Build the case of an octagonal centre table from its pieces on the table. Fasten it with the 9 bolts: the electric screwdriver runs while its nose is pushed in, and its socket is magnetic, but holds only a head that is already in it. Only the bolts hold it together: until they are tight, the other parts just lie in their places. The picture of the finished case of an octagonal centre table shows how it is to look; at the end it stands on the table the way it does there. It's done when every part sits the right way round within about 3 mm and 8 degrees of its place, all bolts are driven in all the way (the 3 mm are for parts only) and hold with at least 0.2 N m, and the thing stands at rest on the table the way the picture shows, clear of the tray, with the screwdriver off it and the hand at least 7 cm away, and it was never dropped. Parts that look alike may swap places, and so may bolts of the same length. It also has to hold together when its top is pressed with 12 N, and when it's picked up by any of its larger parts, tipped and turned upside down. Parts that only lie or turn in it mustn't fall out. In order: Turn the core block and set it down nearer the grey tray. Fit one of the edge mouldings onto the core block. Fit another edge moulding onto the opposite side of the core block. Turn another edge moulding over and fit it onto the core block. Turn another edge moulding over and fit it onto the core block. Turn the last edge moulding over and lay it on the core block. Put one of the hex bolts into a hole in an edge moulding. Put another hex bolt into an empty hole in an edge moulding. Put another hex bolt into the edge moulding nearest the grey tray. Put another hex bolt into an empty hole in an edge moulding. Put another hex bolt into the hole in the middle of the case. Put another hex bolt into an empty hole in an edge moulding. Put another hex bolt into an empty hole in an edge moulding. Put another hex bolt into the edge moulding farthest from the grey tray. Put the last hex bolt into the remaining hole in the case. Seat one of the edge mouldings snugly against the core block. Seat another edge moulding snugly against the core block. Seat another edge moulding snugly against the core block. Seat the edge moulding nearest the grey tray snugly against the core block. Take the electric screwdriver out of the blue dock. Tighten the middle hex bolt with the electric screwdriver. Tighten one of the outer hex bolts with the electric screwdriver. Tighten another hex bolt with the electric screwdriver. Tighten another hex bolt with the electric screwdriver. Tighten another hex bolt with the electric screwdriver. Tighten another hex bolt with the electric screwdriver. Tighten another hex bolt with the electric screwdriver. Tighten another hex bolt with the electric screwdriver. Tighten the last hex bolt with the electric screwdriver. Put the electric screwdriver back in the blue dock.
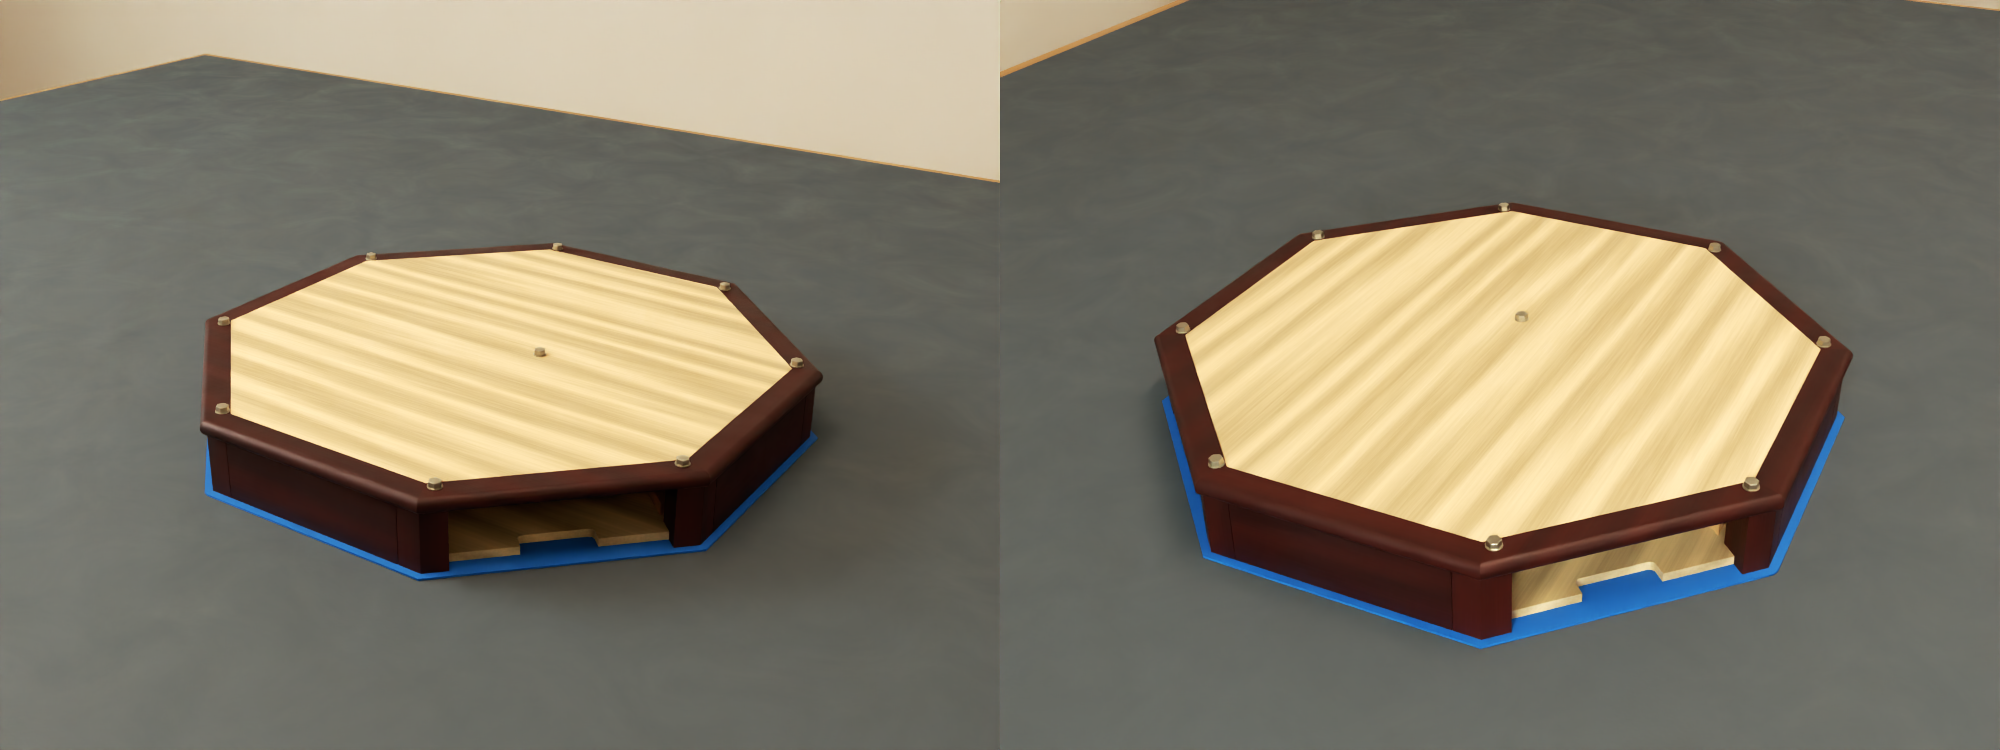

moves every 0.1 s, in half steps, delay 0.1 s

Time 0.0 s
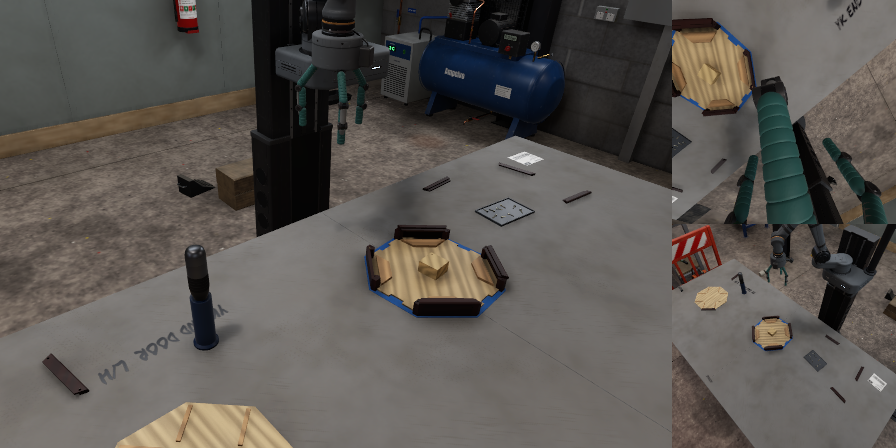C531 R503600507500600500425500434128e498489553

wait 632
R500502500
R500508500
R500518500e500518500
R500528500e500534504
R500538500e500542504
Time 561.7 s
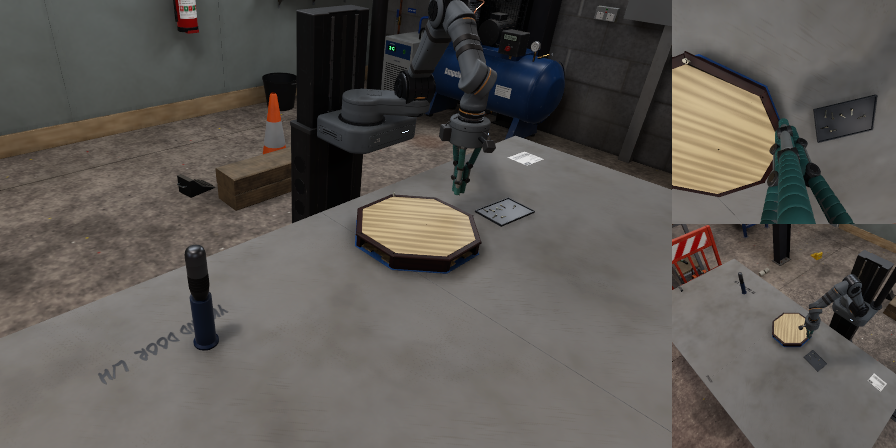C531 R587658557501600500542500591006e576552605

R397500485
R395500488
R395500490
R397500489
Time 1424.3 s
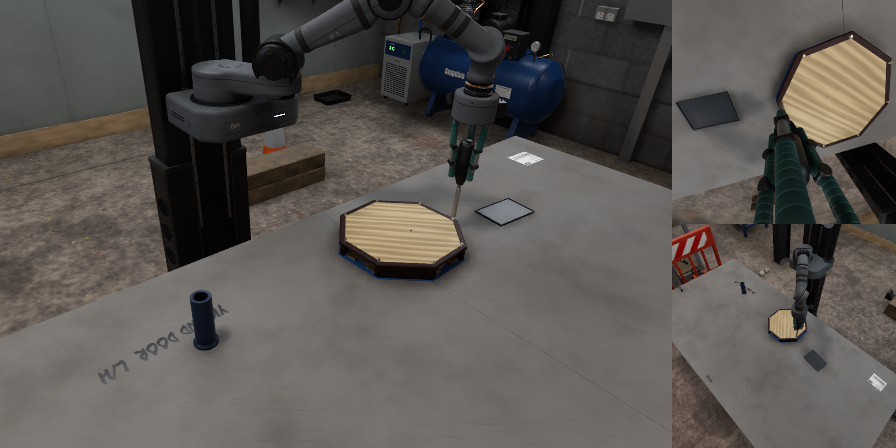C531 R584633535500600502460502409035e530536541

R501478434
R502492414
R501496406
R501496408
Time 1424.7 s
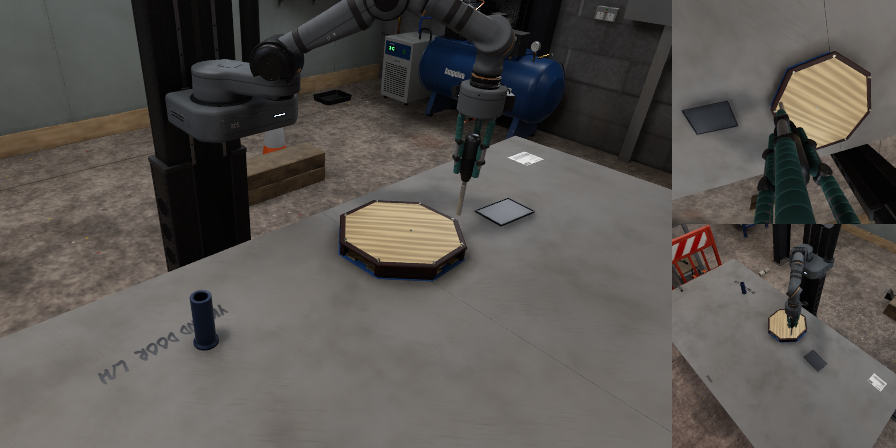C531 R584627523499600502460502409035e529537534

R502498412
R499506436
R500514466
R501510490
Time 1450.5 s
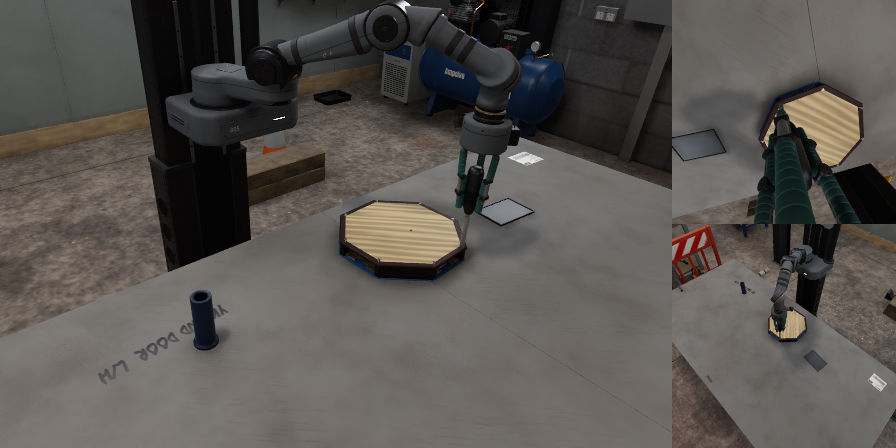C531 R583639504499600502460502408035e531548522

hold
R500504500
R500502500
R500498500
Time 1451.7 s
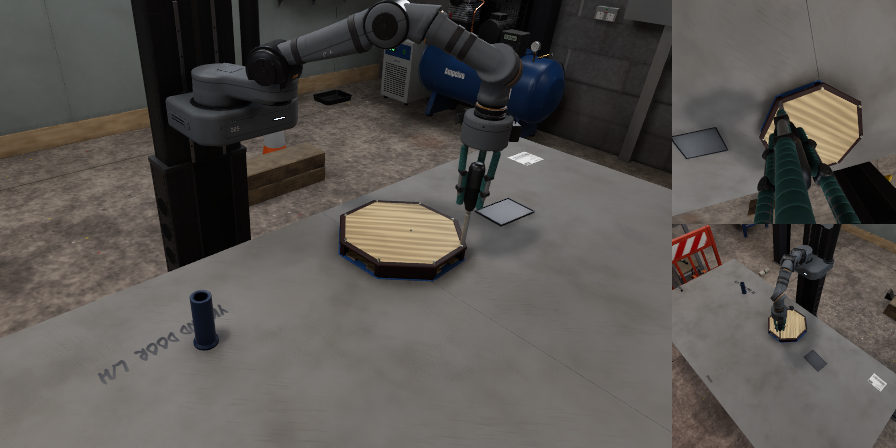C531 R583636505499600502460502409035e530547522

R500482500
R498486502
R498494502
hold
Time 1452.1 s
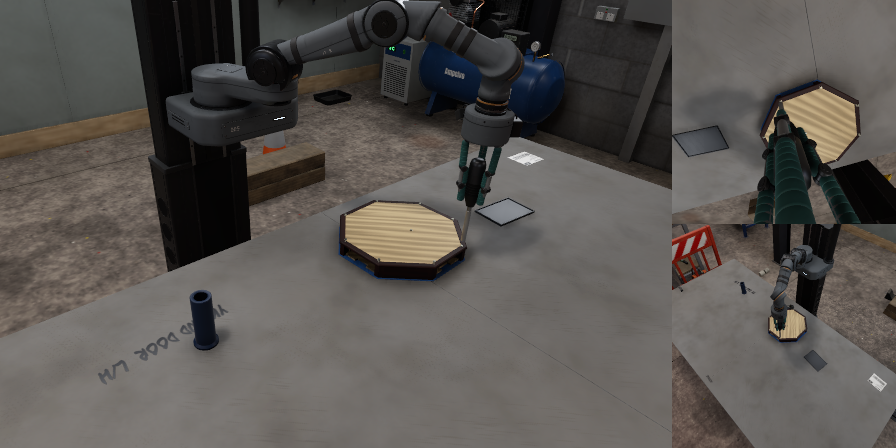C531 R583634505499600502460502409035e530546523

hold
hold
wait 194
R500498500
R500504498
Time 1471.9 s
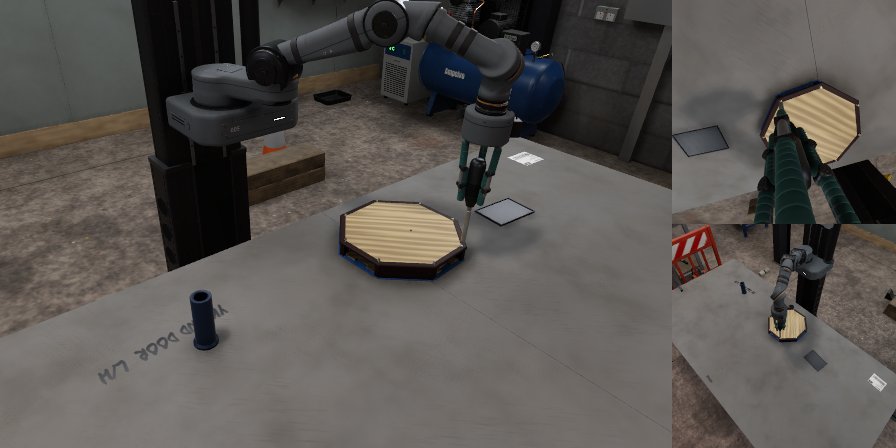C531 R583634505499600503460502409035e530546523

R500510496500500502500
R500512496
R502508498
hold
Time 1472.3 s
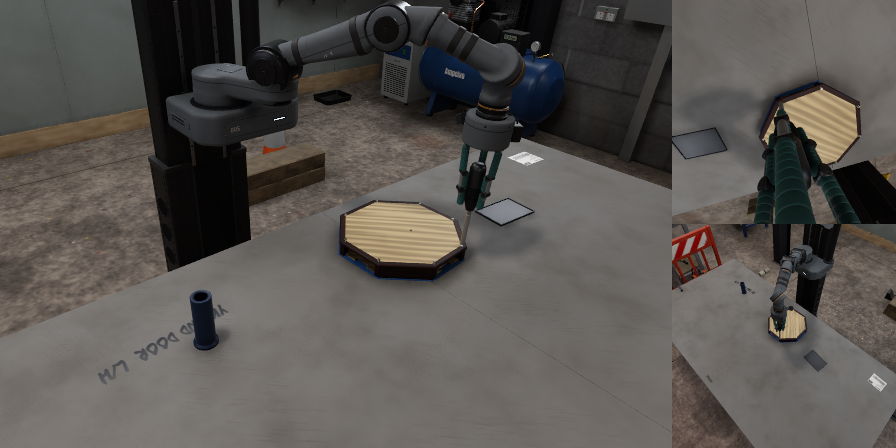C531 R583637504498600503460502409035e531549522

R498498500
hold
hold
hold
hold
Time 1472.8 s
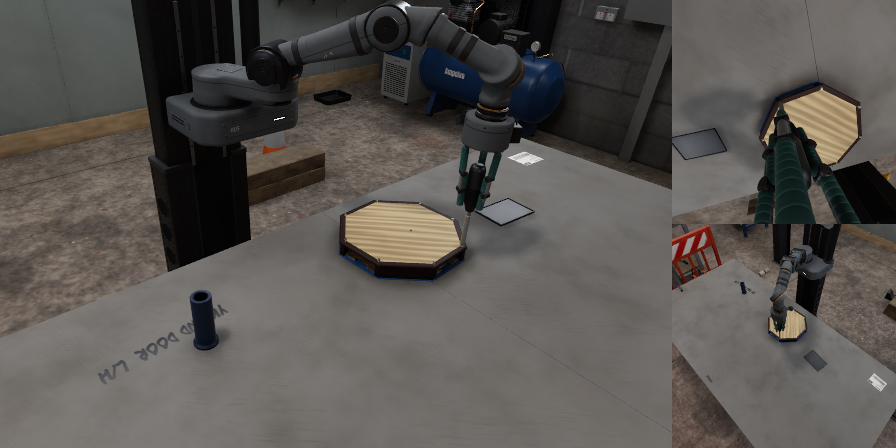C531 R583637504498600503460502409035e531549522

hold
hold
hold
hold
hold
hold
hold
hold
hold
hold
hold
hold
hold
hold
hold
hold
hold
hold
hold
hold
hold
hold
hold
hold
hold
hold
hold
hold
R500498502
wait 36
R500498500
R500504500
R500508500e498512494
R500510500
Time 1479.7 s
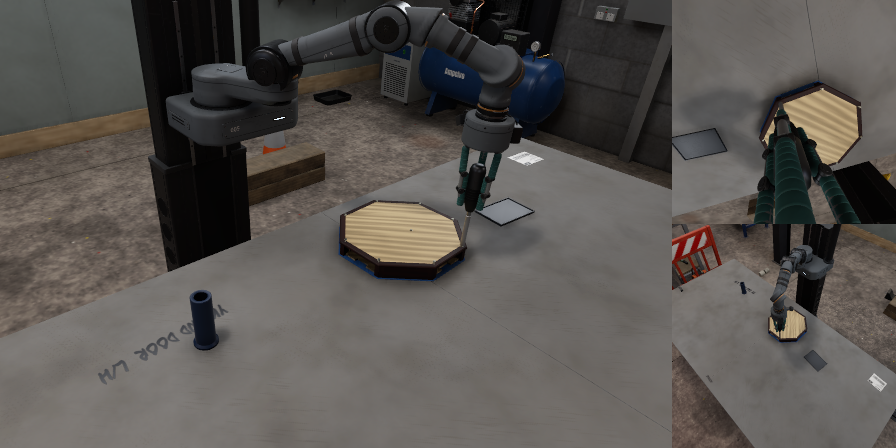C531 R583637504498600503460502409035e531549522

R498510500
hold
hold
hold
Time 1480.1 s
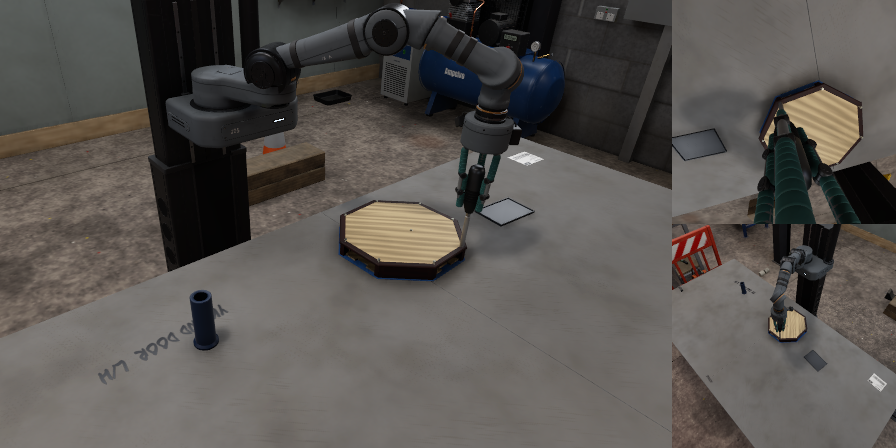C531 R583638504498600503459502409035e530550521

hold
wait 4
R502506500
hold
hold
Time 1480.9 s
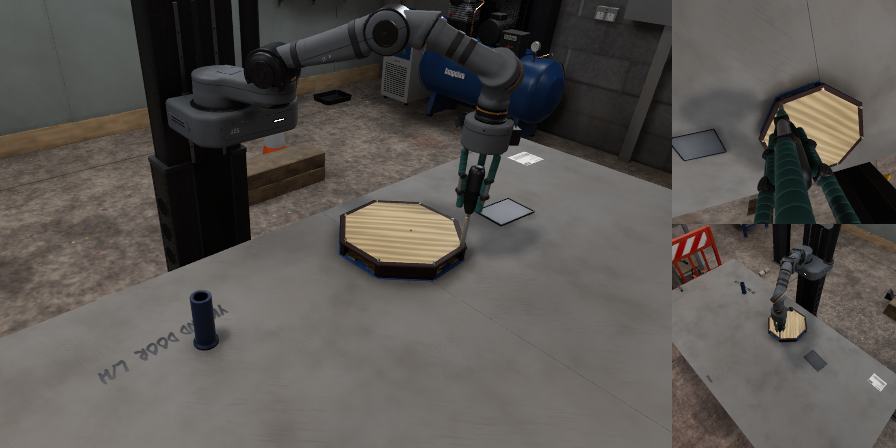C531 R583638504498600503460502409035e530551521

hold
R500506498
hold
hold
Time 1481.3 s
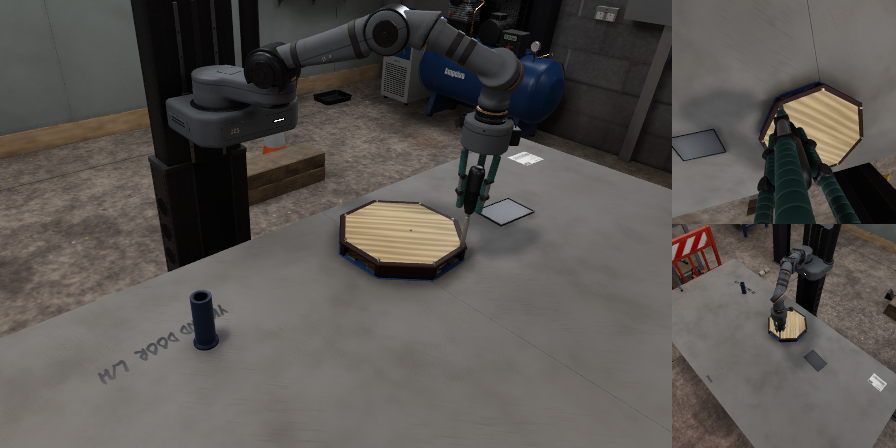C531 R583639504498600503460502408035e530551521

hold
hold
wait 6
R500502500
R500496500
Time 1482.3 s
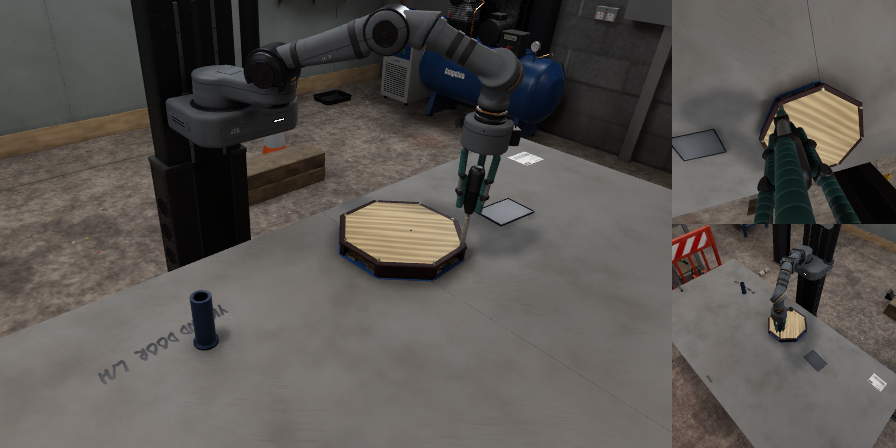C531 R583639504498600503460502409035e530551521

R500488500
R500480500
R498462498
R494448496
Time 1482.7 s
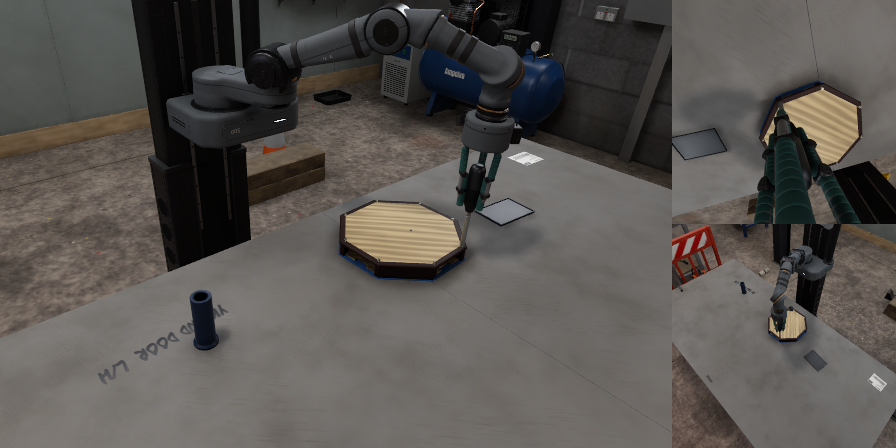C531 R583637504498600503460502409035e530549522

R485452483
R467468464
R450484447
R439492436
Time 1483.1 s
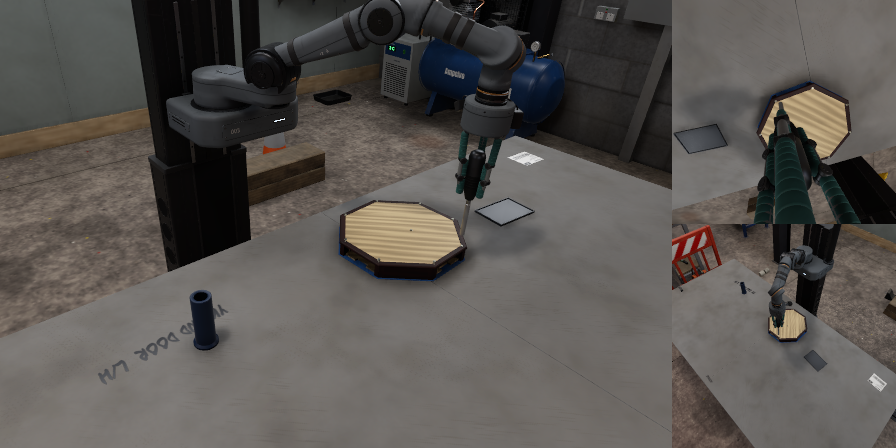C531 R580628500498600502460501409035e526544520

R439498436
R446502442
R461510459
R480520479
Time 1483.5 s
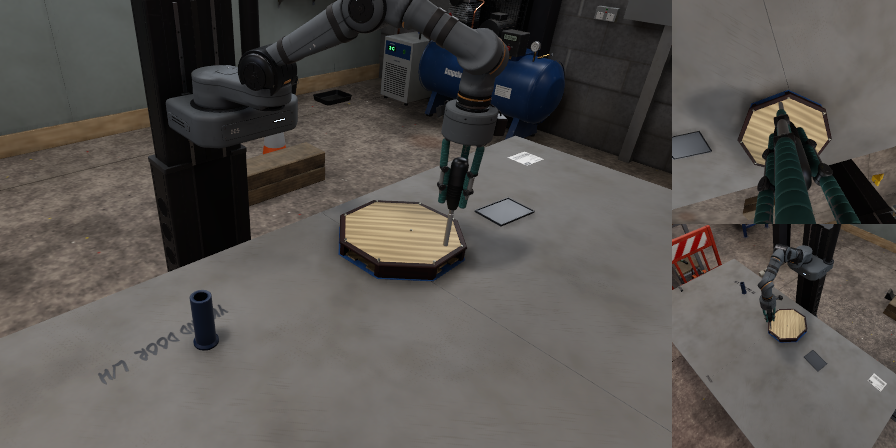C531 R567627487499600503459502409035e518538511

R493516492
R500506500
hold
hold
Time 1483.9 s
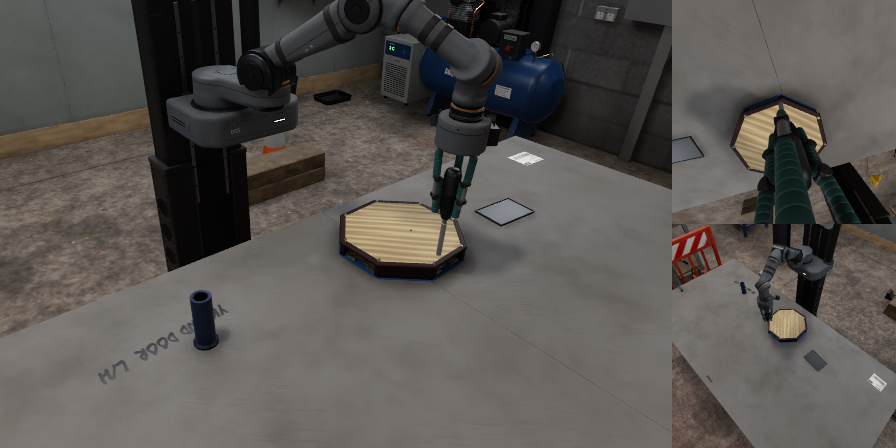C531 R565631484498600503460502409035e517538509

hold
hold
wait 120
R498500502
R496508504
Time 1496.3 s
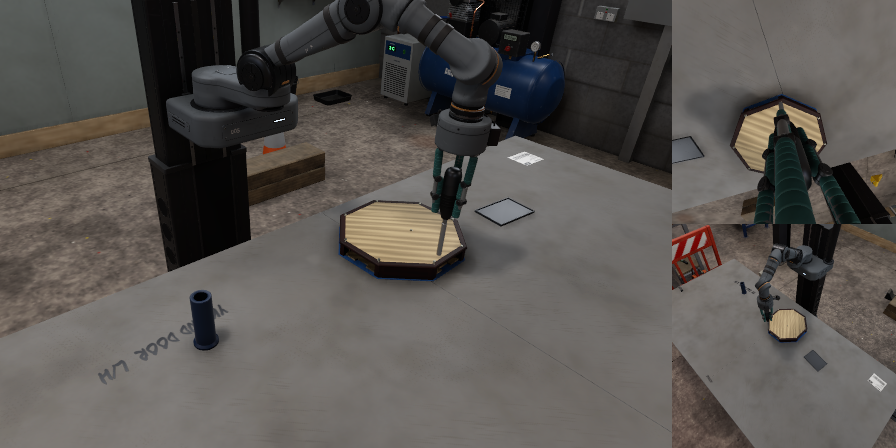C531 R565631484498600503460502409035e517538509

R495514508
R494514506
R496512504
R496510502
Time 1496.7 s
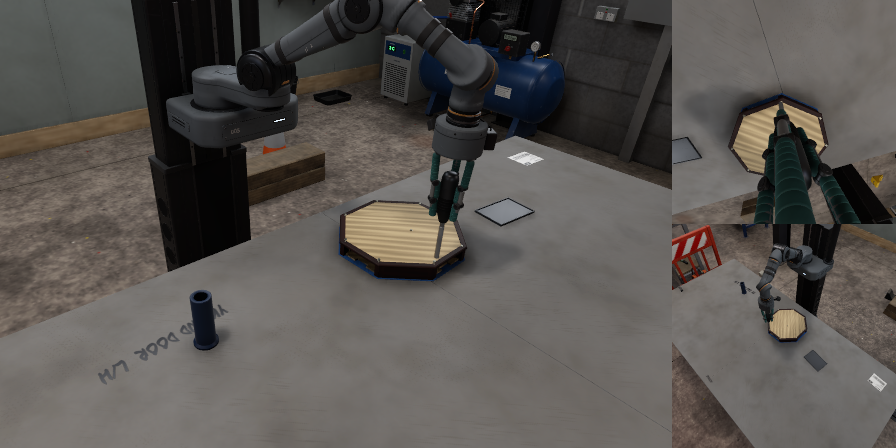C531 R564634485498600503460502409035e517538510

R498506502
R500502500
hold
hold
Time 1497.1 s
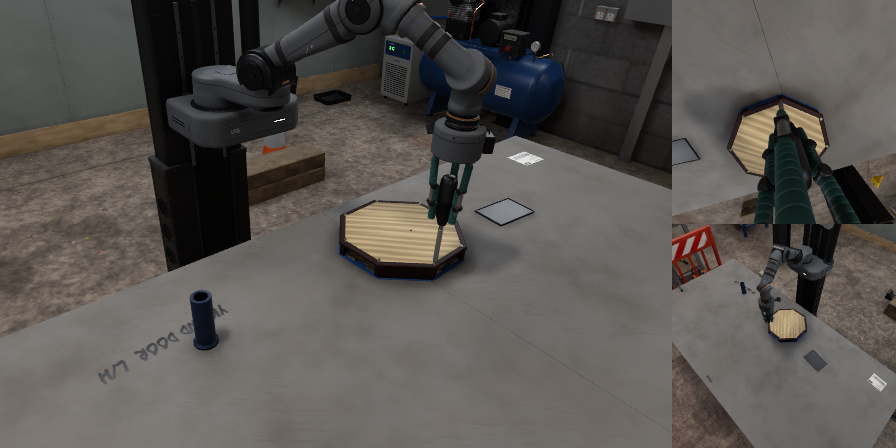C531 R564636485498600503460502409035e517538510

hold
hold
hold
hold
hold
hold
hold
hold
hold
hold
hold
hold
hold
hold
hold
hold
hold
hold
hold
hold
hold
hold
hold
hold
hold
hold
R498498500
R496498500
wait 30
R500496498
hold
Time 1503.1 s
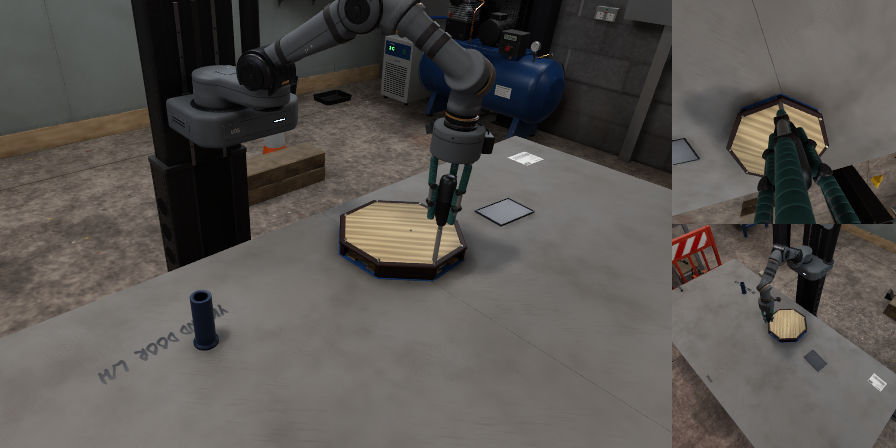C531 R563636485498600503460502409035e517538510

hold
hold
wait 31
R500502500
R500506500e500514502
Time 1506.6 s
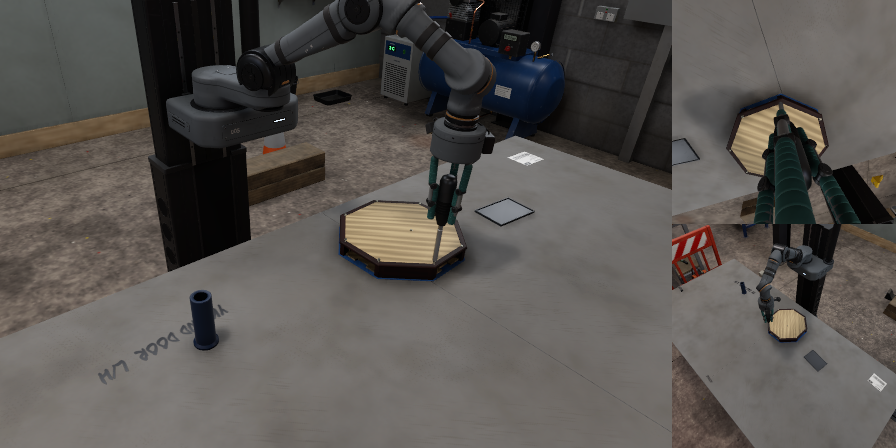C531 R563636485498600503460502409035e517538509

R500510500
R498510500
R500510500
hold
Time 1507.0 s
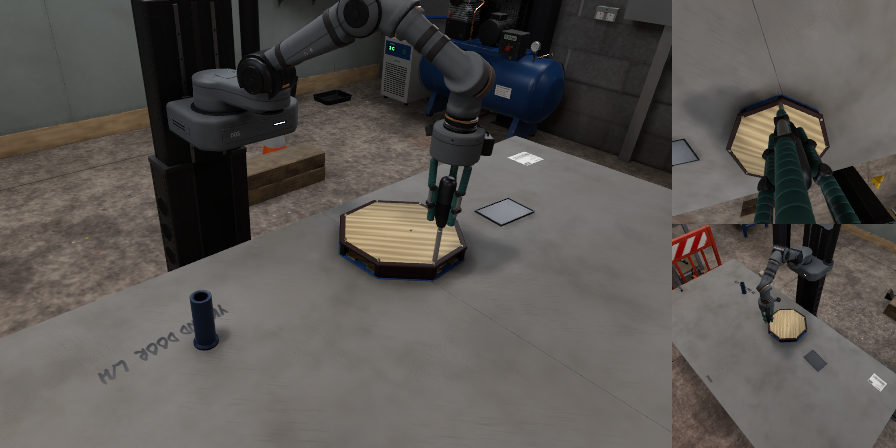C531 R563637485499600503460502409035e517540510

hold
hold
hold
hold
hold
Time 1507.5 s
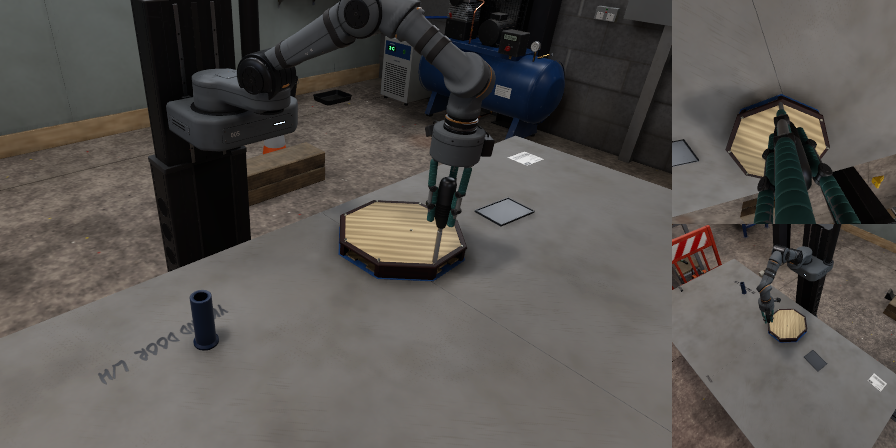C531 R563637485498600503460502409035e517540510

hold
hold
R500506498
R500508498
R500510500
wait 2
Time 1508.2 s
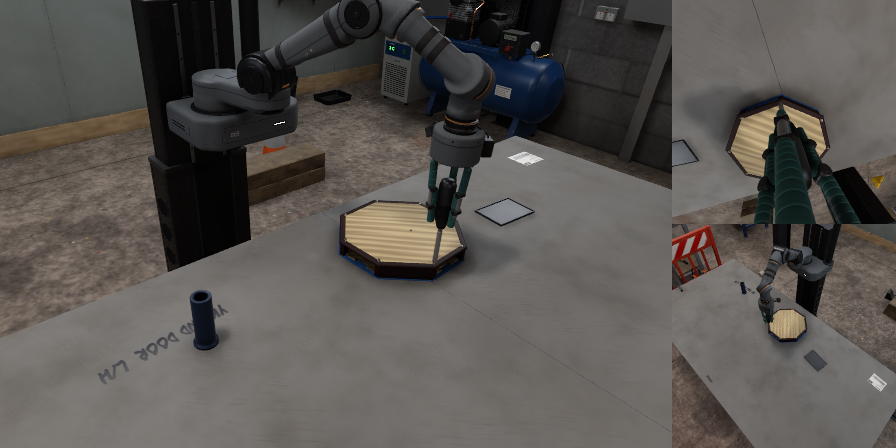C531 R563637485498600503460502409035e517541510

hold
hold
R500508500
hold
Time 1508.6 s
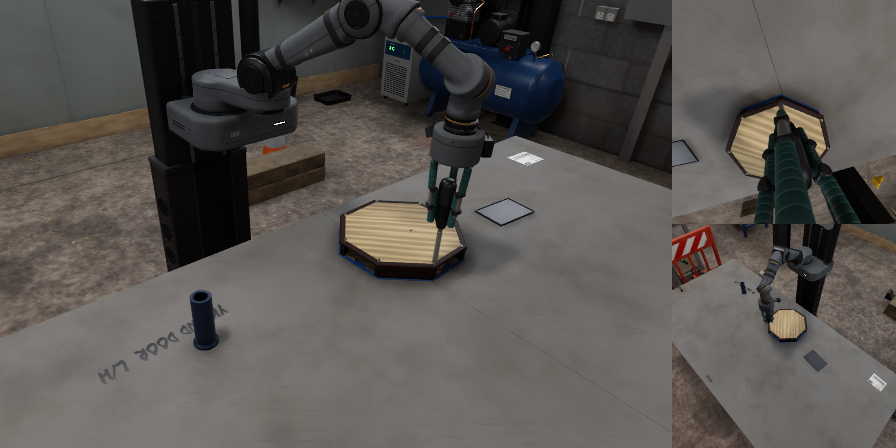C531 R563638485498600503460502409035e517540510

hold
hold
R502508500
hold
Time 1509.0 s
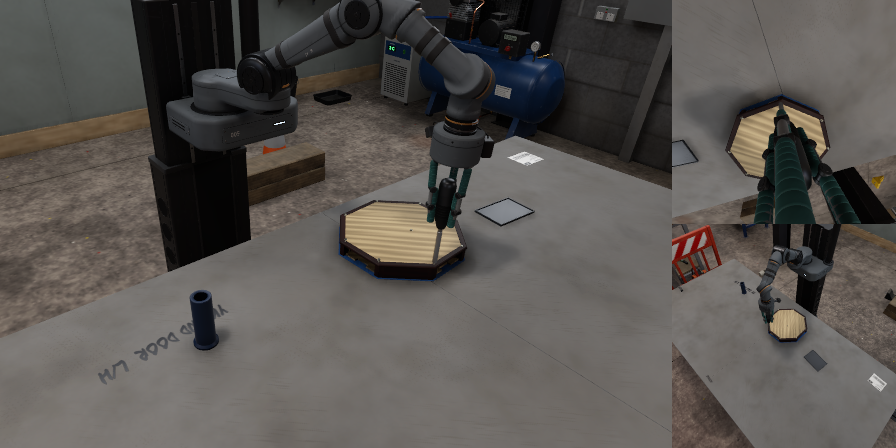C531 R563638485498600503460502409035e517541510

R500508502
hold
hold
R500508500
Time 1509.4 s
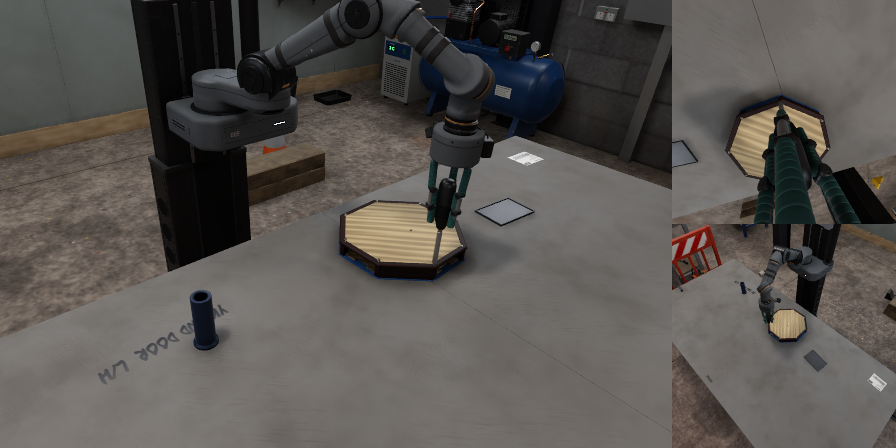C531 R563638485498600502460501409035e517540510

hold
R500508498
hold
hold
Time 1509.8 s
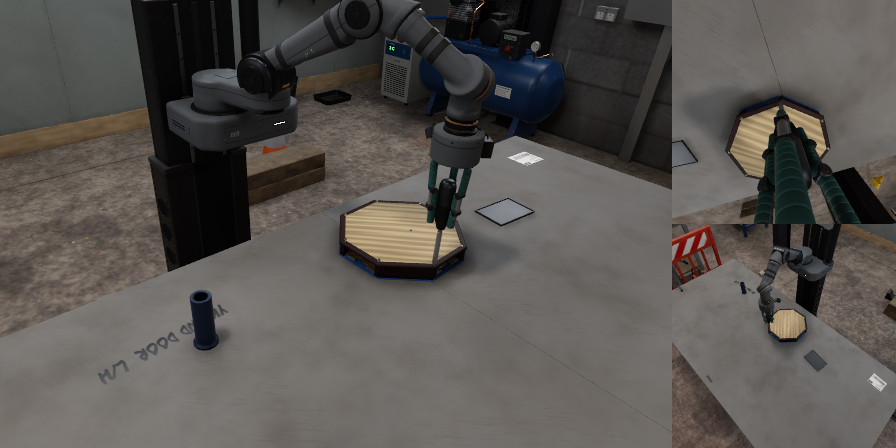C531 R563638485498600503460502409035e517541510

R500508500
hold
R500508502
hold
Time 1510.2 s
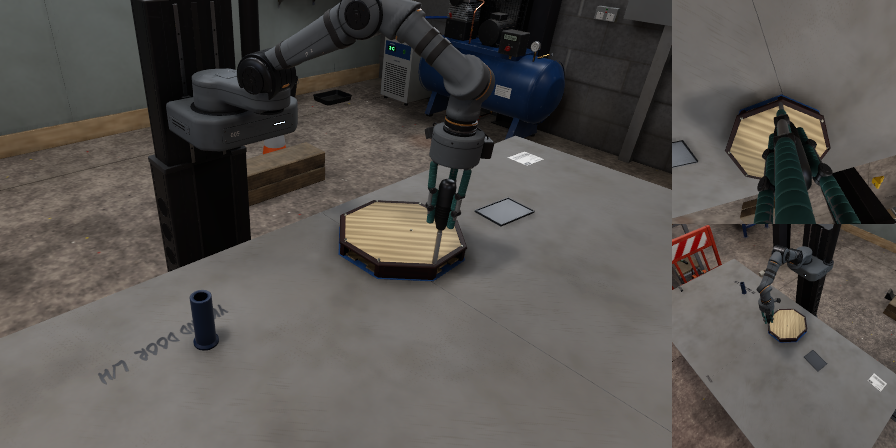C531 R563638485498600503460502409035e517541510

hold
R500508500
hold
hold
